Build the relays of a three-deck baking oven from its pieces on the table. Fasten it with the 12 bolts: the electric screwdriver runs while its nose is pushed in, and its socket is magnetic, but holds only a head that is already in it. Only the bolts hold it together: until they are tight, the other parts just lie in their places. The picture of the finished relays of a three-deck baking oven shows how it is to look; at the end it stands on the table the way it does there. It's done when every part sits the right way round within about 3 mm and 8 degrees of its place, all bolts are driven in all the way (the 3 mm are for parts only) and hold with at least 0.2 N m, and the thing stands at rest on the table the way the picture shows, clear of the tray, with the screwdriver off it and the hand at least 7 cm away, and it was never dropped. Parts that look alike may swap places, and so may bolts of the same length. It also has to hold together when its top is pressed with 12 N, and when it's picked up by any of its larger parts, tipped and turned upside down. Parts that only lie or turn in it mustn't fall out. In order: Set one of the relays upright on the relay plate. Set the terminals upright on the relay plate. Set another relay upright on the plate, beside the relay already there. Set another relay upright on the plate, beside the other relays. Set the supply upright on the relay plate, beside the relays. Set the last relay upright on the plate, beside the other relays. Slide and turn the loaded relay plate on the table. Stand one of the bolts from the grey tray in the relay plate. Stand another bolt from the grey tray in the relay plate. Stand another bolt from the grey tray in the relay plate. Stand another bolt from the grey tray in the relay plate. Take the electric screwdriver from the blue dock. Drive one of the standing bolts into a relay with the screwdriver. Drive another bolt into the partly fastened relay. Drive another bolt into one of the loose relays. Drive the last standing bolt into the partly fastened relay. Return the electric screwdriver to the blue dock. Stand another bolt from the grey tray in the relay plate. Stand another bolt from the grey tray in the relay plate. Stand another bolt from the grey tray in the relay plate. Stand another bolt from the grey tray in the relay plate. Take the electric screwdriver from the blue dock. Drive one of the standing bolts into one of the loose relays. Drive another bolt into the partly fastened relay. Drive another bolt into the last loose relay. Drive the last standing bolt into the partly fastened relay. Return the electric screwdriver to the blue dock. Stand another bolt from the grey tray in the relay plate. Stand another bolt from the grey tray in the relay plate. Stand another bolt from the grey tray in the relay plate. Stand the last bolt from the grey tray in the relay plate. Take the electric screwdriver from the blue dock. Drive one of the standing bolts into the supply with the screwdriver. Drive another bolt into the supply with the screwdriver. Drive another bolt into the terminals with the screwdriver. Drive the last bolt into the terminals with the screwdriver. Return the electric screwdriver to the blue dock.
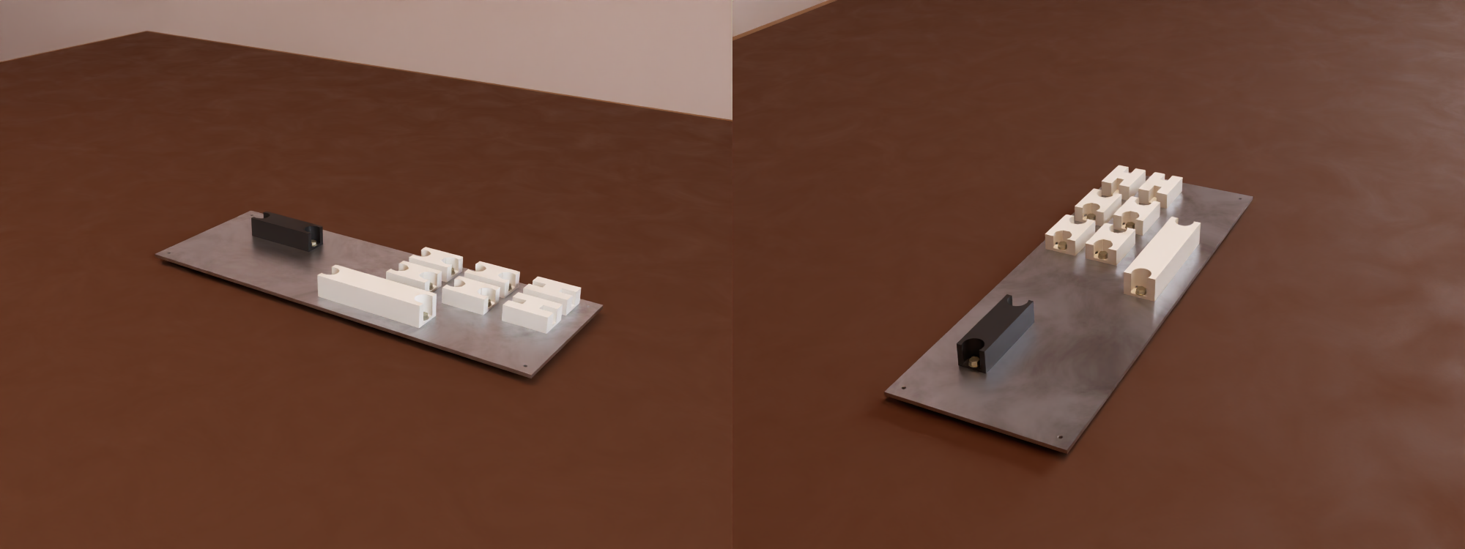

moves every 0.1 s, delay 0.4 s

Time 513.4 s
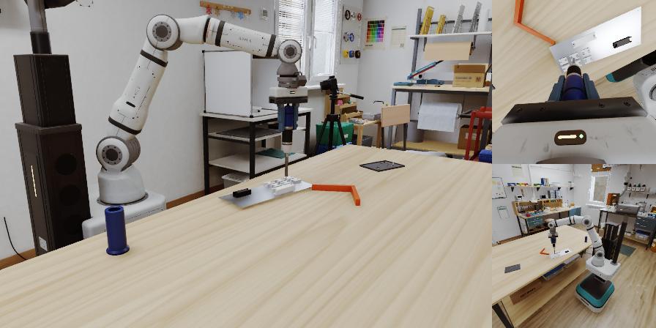C515 R529555544500600500408500461032e437482550

hold
hold
hold
hold
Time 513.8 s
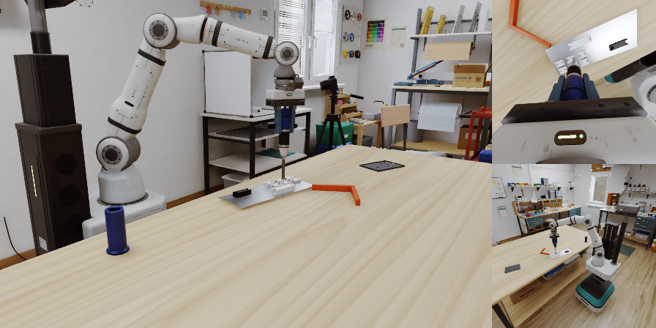C515 R527556542500600500408500461032e436481549

hold
hold
hold
hold
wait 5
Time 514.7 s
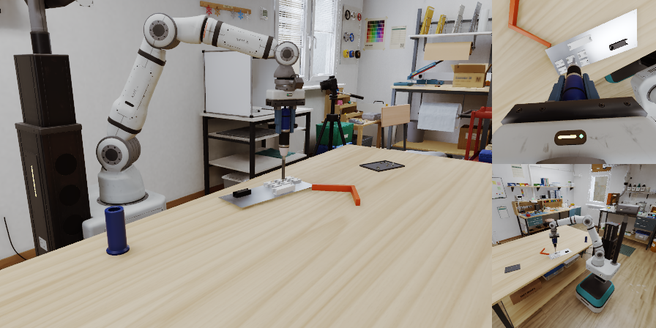C515 R527556542500600500408500461032e436481549

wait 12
R500499500
hold
hold
hold
hold
R500500501
R500502501
R501503501
R501504500
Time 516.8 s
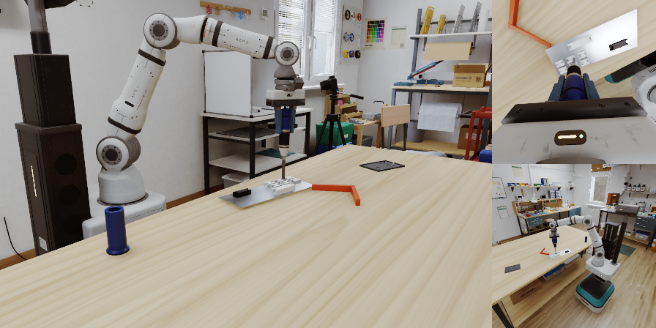C515 R527556542500600500408500461032e436481549

R500504500
R499504500
R499503500
R499504500
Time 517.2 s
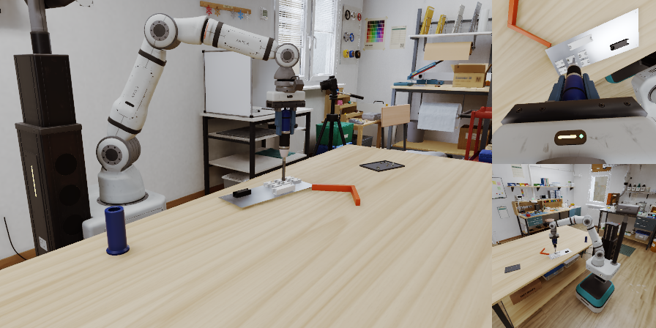C515 R528558542500600500408500461032e436481549

R500499500
hold
hold
hold
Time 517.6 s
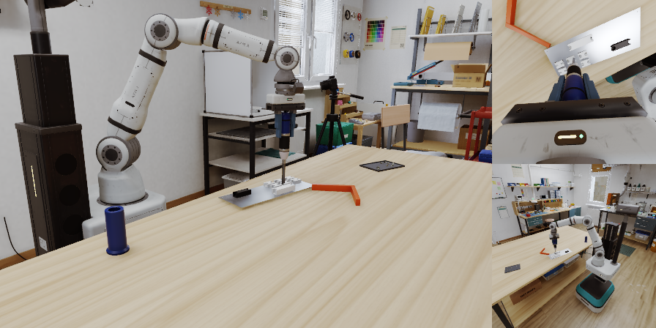C515 R528560542500600500408500461032e437482549

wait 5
R499498499
R499499499
R499501500
R499503500
R499504500
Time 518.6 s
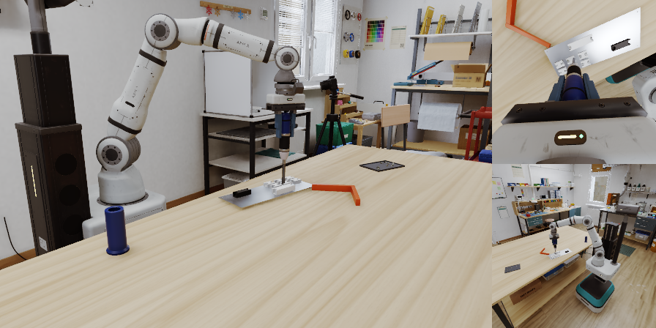C515 R528559542500600500408500461032e437482549

R499503500
R500499500
hold
hold
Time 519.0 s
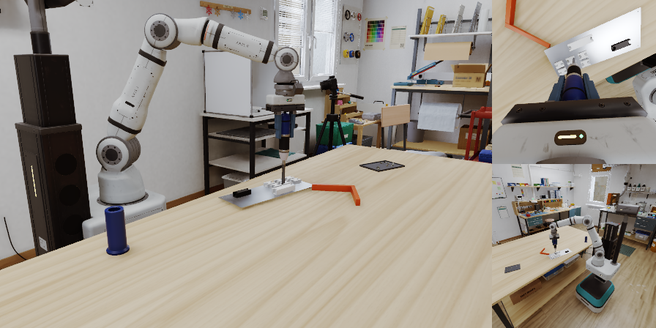C515 R527560542500600500408500461032e436481549

hold
hold
hold
hold
